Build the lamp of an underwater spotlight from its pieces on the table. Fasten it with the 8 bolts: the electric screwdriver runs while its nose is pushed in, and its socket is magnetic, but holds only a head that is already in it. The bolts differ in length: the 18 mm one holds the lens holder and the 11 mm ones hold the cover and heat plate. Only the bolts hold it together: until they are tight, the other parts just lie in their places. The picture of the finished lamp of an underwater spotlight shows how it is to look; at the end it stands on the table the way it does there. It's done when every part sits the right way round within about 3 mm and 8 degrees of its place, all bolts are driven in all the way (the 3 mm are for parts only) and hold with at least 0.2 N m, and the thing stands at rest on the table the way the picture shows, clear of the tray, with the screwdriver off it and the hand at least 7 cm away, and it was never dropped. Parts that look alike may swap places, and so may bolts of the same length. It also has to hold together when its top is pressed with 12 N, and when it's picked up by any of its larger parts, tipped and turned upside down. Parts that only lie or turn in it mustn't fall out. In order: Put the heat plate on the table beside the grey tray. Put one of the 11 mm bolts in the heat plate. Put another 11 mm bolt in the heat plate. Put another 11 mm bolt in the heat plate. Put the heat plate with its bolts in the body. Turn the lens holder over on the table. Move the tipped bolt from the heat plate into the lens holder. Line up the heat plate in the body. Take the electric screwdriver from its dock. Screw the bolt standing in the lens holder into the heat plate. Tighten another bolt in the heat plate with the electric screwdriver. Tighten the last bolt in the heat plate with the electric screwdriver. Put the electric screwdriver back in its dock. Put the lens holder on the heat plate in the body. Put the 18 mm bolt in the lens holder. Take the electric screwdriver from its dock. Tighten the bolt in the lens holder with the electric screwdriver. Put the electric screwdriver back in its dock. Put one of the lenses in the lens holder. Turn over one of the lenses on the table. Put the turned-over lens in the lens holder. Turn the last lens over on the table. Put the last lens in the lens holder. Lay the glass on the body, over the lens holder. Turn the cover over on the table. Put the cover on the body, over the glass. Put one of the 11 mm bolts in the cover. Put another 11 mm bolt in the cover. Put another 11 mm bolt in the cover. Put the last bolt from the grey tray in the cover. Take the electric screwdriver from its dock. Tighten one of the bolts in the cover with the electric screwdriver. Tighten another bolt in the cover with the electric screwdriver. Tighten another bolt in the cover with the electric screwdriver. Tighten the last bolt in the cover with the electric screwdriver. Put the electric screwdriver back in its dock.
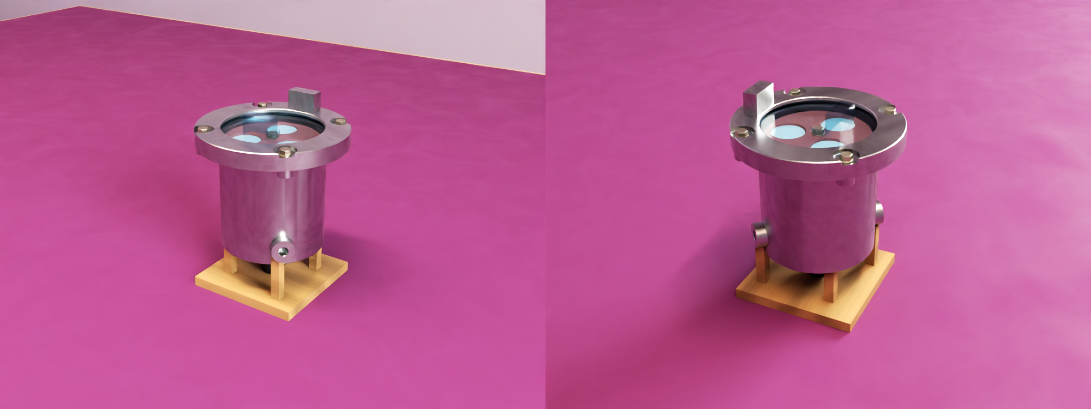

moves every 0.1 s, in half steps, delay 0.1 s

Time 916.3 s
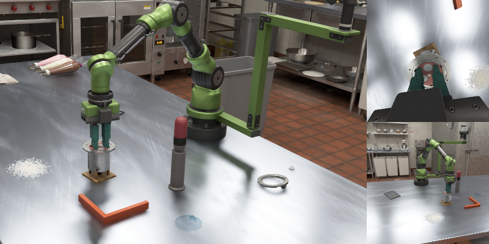C522 R447642554499600500412499452021e492553609

R502486496500498500500
R510476489
R521470477500496500500
R534468461500492500500
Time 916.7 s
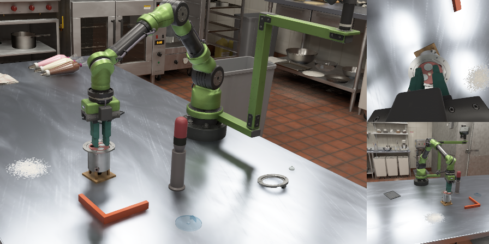C522 R448639553499600500413500451021e493553609

R549470447500488500500
R560474438500486500500
R568478435500484500500
R575482440500484500500
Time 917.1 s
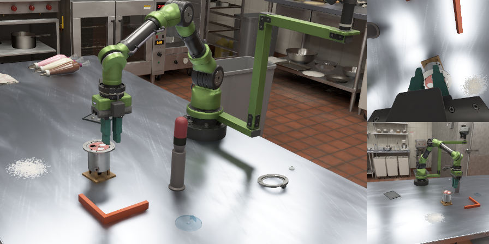C522 R460632540499600500418499442021e498554604

R579486445500486500500
R577488450500486500500
R581488455500484500504
R586488459499484498500
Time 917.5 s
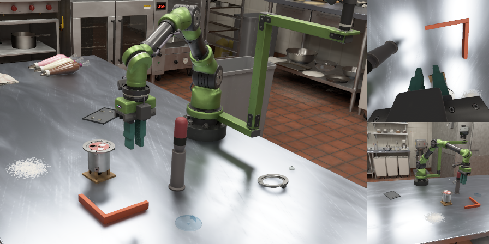C522 R475629530499600500424499435021e503555600

R589490464499486498500
R591496472498484501500
R596500479498484501500
R597506488500486500500
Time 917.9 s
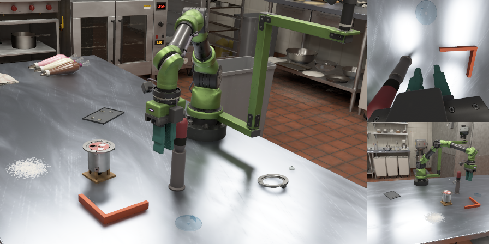C522 R495627522499600500433499426025e510556597

R596508498500486500505
R596508505500484500500
R594510509500484500500
R596512512500484500500
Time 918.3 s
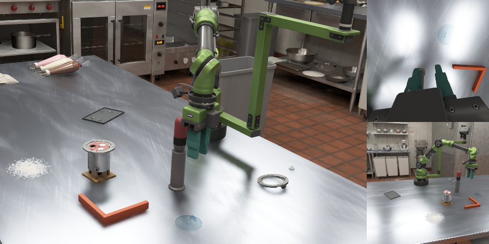C522 R516628521499600499442499419030e518554597

R595512515499484498500
R594512520501484497500
R593510526502484499500
R591506527500486500500e520496506
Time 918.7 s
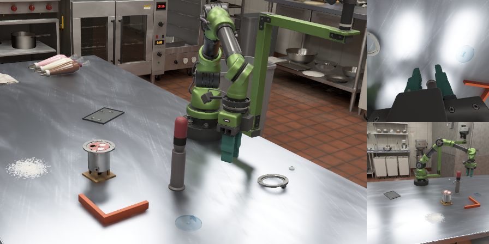C522 R537631525499600499452499412030e524552599

R592506529500484500500e511498502
R592510536500484500500e508498502
R589514545500484500500e507498503
R580516551500484500500e505498504
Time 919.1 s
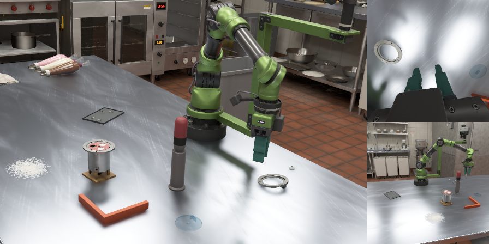C522 R560633533499600499465499406030e528552600

R573520555500486500500e501498502
R569524560502486499500
R562528567502484499500e504498502
R558528572499484498500
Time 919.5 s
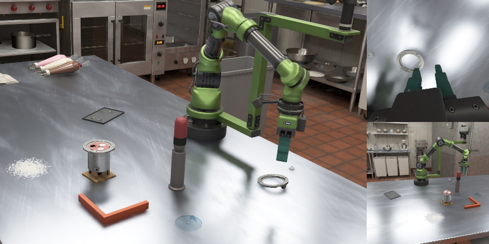C522 R575637544499600499474499403030e529551600

R550532575500486500500e505498504
R548536578500484500500e503502498
R539538579502484499500e501504494
R534538585502484499500e502504496
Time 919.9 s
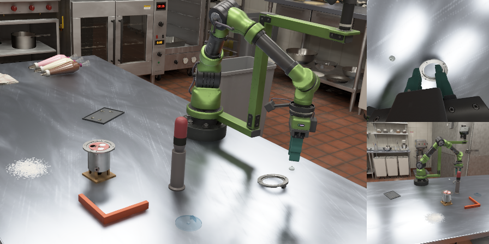C522 R586645560499600499486499401030e531551601

R529534581500486500500e505504497
R523530573500488500500e505508492
R518524557502490499500
R510518538502492499500e503506493
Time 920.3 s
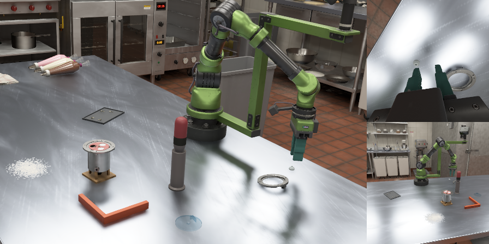C522 R593652578500600499497499400030e532552600

R504510521
R501504509500498500500
hold
hold
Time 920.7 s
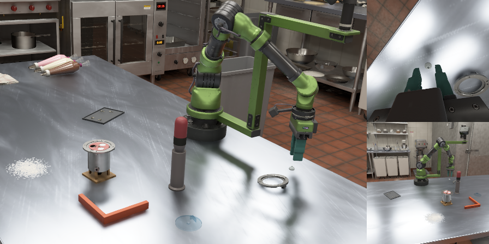C522 R594655584500600499501499400030e532553599

hold
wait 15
R497504499500500500495
R491514501
R484528501
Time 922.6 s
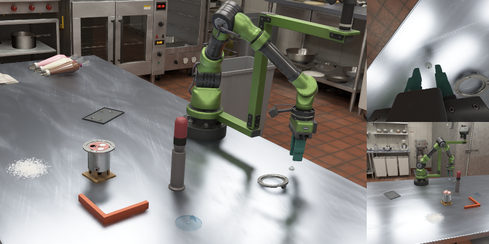C522 R594656584500600499501499400030e532553599

R478536500500500500505
R481536500
R490530499e499516484
R497522499
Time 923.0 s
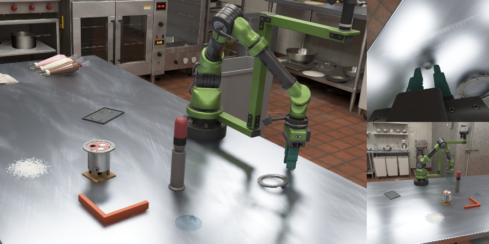C522 R590663584500600500501500400025e532554597

R500512500e498512489
hold
R500502500500500500488
hold
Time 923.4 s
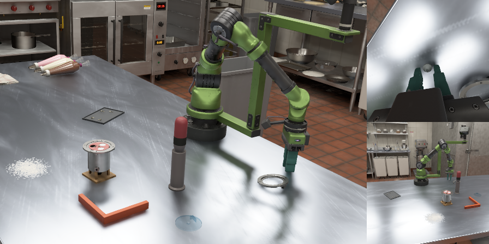C522 R590665584500600500501500400025e532557594

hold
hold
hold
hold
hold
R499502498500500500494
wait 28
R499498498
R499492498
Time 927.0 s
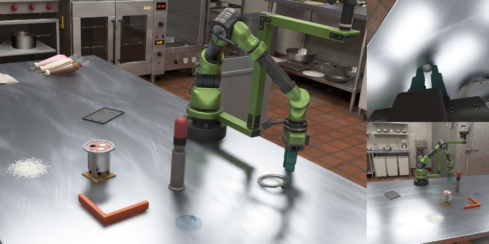C522 R590665584500600500501500400017e532557594

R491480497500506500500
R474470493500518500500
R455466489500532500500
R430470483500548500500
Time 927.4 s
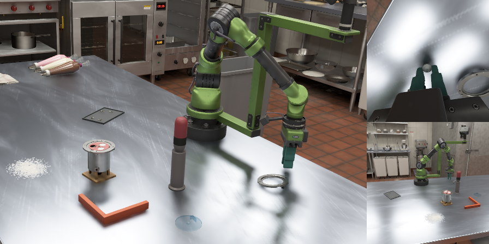C522 R586660583500600499492499400017e526552599

R414474481500558500500
R411476484500562500500
R413478487501564502500e459472550
R415480490501564502500
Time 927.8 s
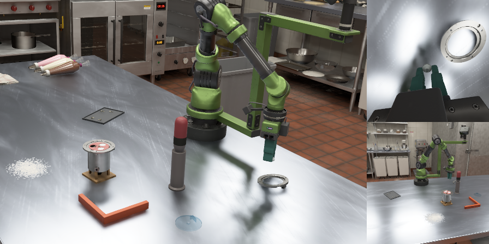C522 R570655579501600499455499411017e518546608

R419482493500564500500
R421484496500564500500
R422486498501564502500
R427490497501564502500
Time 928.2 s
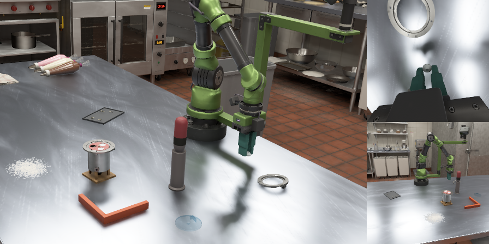C522 R549650577500600499414500448017e513539623

R430494498501564502500
R428496496500564500500
R428496496500562500500
R430498498501562502500
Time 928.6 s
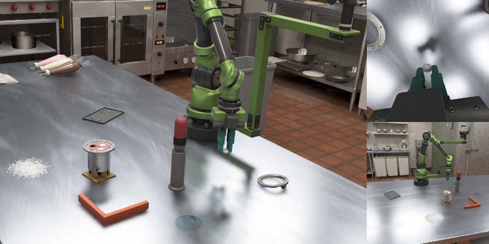C522 R535649577500600500401500490017e513537628

R429500500503564501500
R429500505508564497500
R433500510513562494500
R436500515519560488500
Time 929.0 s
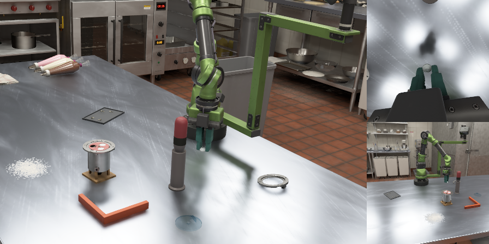C522 R520649577501600503407500538017e511537630

R440498517522558483500
R447498517523556480500
R451498517521554477500
R453500519519552474500e442522502
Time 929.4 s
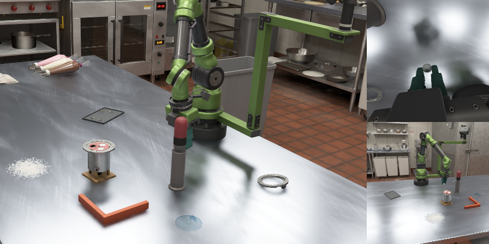C522 R505648581520597516438500578017e500541628

R454500520517552470500
R453502519513554468500
R450504515508554469500
R449504514506554468500
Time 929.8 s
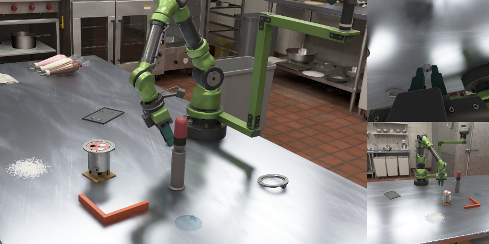C522 R496648584545588514470500595017e490545630

R445506511503552467500
R440508510498552468500
R437510509497554469500
R437512512494554468500
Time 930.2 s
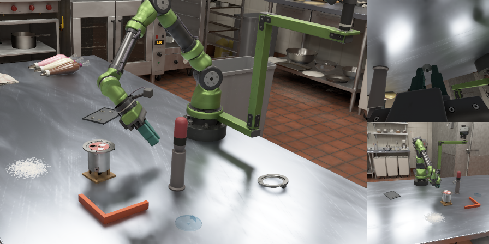C522 R484650587567574492510501599017e477552636

R436514515489554469500
R434512516484554472500
R433512517483554473500
R431512518481554474500e464552573
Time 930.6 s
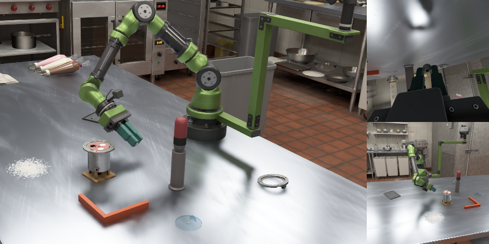C522 R469652590572555458550501587017e466561647

R436514519480548477500
R450518518483536485500
R466522514489524490500
R485524507495512496500
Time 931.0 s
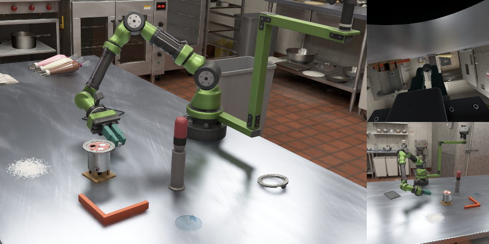C522 R456656594560535428577500564017e459572661

R497520502
R500510500
R500504500500500500500
hold
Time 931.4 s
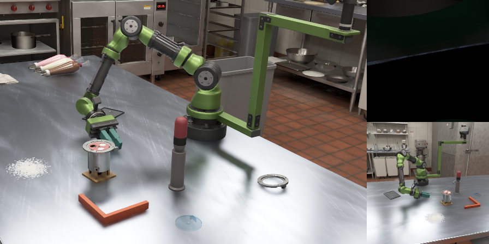C522 R454660595556532424580500559017e457576663

hold
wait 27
R500500500500500500514
R500500500500500500511
hold
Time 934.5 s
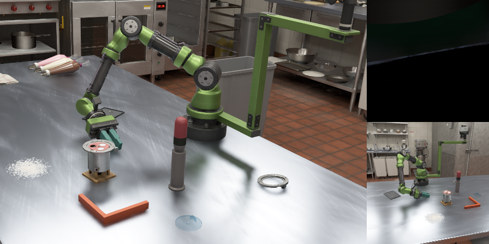C522 R454660595556532424580500559017e457576663

hold
hold
R501498502
R500492500
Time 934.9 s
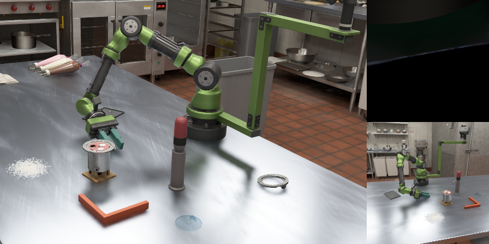C522 R454660595556532424580500559028e457576663

R500484500
R500478500505498504505
R498476501513496509500
R498480504522494516500
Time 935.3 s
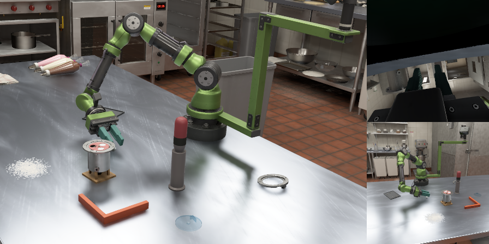C522 R454655595556537426580500561028e460571661

R495488508532490527500
R493496512539488532497
R493502512544486536500
R491504513545486540500
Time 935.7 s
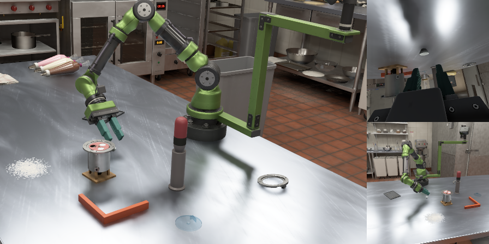C522 R452654597551564442575500566032e467560654

R489502516544486543500
R488500515543486544500
R488500515543484544500
R488498515540486543500
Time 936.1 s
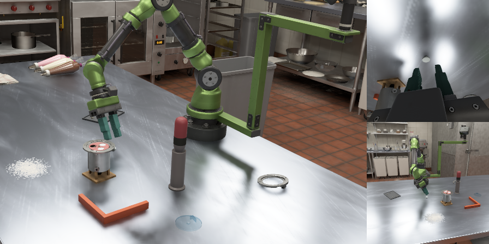C522 R450654601526594478566500575030e484546640

R487494513535488539500
R489494509528490532500
R492496505519492521500
R495498503510496512500
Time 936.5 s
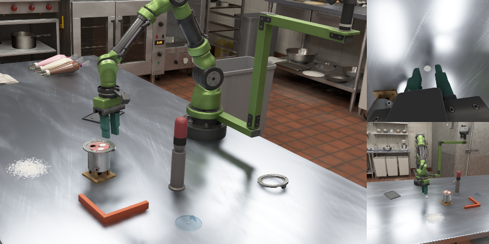C522 R447653603502600499560499580030e493542634

hold
hold
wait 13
R502502499500500500496
R506508494
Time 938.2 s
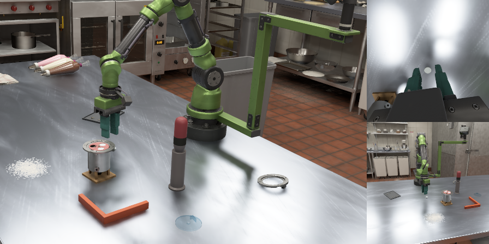C522 R447653603500600501559499580030e494542633

R514516489500498500500
R521526481500496500506
R525534477500494500500
R520532483
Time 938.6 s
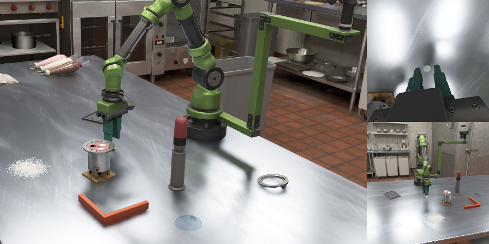C522 R450657601500600501558499581026e493543631

R509526492
R502518496
R499510498
R500506500
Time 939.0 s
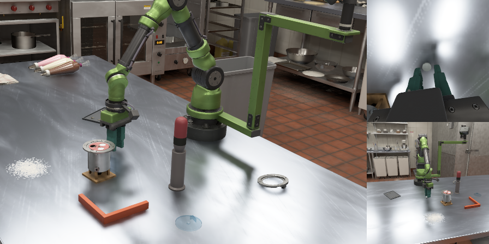C522 R453663598500600501557499582026e491545628

hold
hold
R500498500500500500487
hold
hold
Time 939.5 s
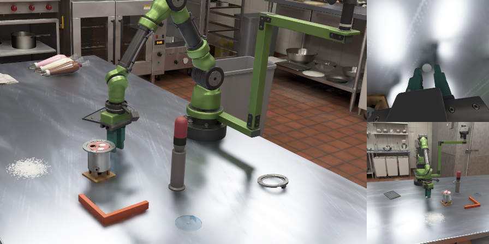C522 R453663598500600501557499582026e491545628

hold
hold
hold
R500500500500500500494
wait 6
R500498500
R500494500
R498482497500498500500
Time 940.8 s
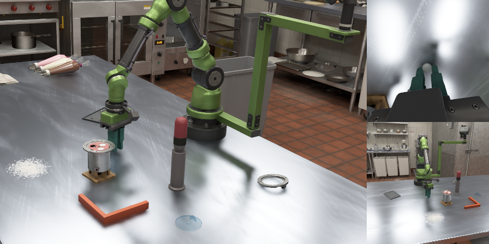C522 R453663598500600501557499582017e491545628

R498464489500496500500
R495448477500492500500
R493436464500486500500
R488430451500480500500
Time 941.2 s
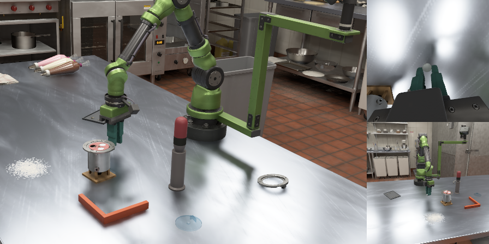C522 R452654594500600501553499585017e496542630

R483432440500476500500
R480436432500474500500
R480442428500470500500
R480448420500468500500
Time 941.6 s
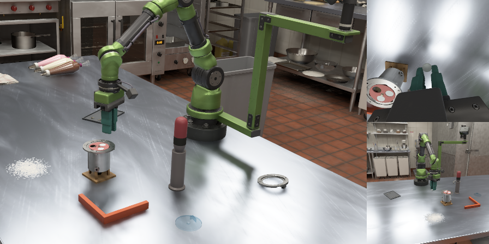C522 R449640583500600501539499592017e496542628

R479456416500468500500
R480466420500468500500e467530467
R481476426498470501500
R484486441498478501500
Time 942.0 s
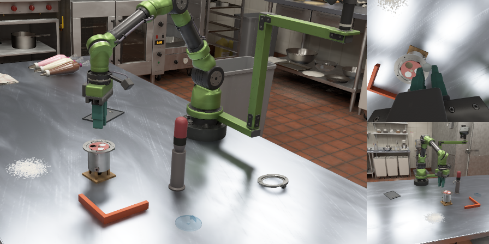C522 R444630563500600501512499599017e489549619

R491496460500486500500
R493500481500492500500
R497500492
R499500498
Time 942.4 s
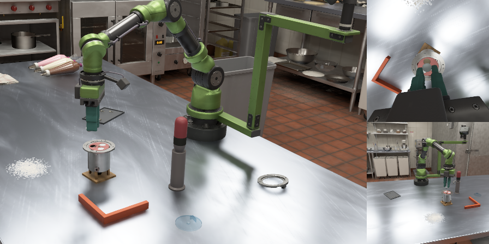C522 R442629556500600501502499600017e487553616

hold
hold
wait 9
R502508499
R504518500
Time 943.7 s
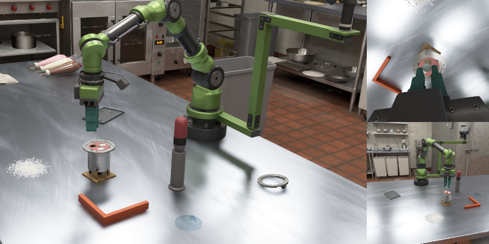C522 R442629555500600501502499600017e487553616

R511532498
R513542499
R513542501
R510534501
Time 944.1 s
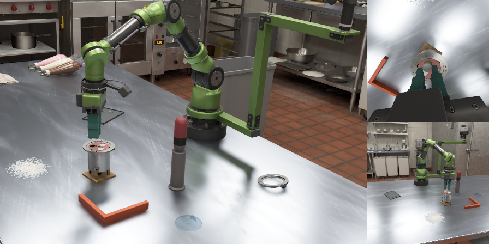C522 R444635555500600501502499600017e487553615

R504524500
R503516501
R500510500
hold
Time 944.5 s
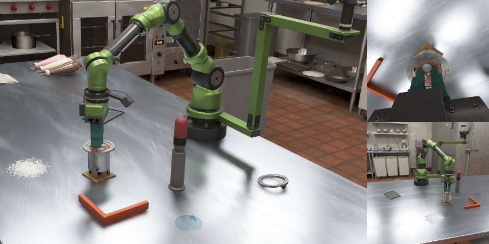C522 R445641555500600501502499600017e486554614

R500502500
hold
hold
hold
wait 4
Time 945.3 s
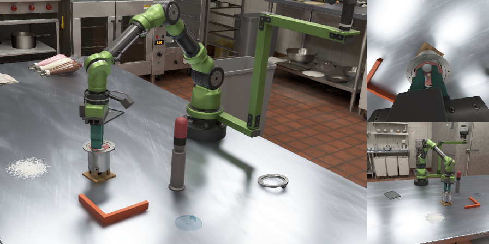C522 R445642555500600501502499600017e486554614

hold
hold
hold
hold
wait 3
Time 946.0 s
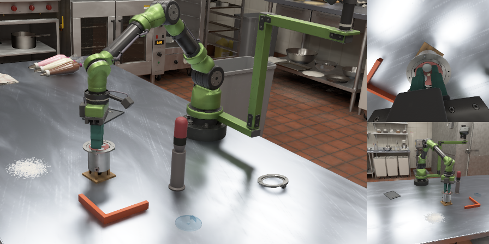C522 R445642555500600501502499600017e486554614

hold
hold
hold
hold
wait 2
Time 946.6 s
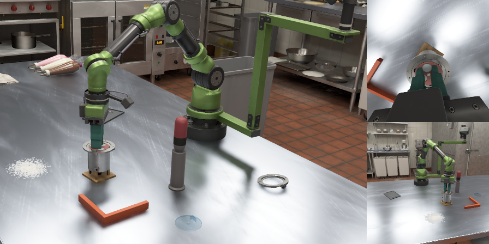C522 R445642555500600501502499600017e486554614

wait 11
R500502500500498500515
R500502500500498500504
R500502500500500500500
hold
R500498500
